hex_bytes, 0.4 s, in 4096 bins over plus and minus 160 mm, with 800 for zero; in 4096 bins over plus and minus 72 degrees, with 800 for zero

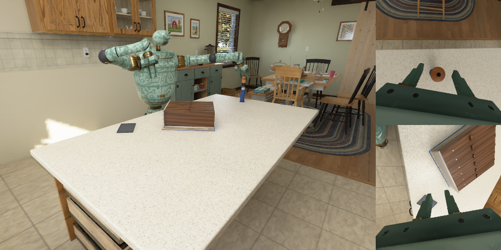R -239 187 1456, 22 93 -30, 88 -32 -34, 31. L 507 255 1912, 43 85 31, 58 0 -81, 70. Base. Camera 1240, 0 35 94, 100 0 0

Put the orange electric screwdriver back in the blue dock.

800800800800800800B8F99F8015428008008005CF800800800
